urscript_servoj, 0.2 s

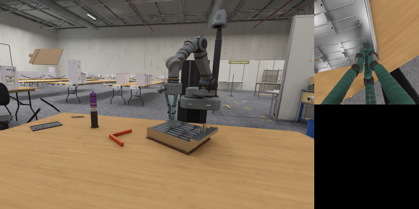R joints -33 73 23 110 -15 56 126, 447 -135 850, -1 1 -100, -3 -100 -1, 10. Torso joints 648. Base. Camera 1294 -61 1086, -96 -19 -19, -20 98 2
servoj([-0.5692, 1.2812, 0.3938, 1.9188, -0.2605, 0.9764, 2.1929])
rq_move(235)
set_torso([0.648])
set_base([0.000, 0.000, 0.0000])

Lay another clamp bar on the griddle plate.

servoj([-0.5736, 1.2758, 0.4096, 1.9172, -0.2684, 0.9648, 2.2109])
rq_move(255)
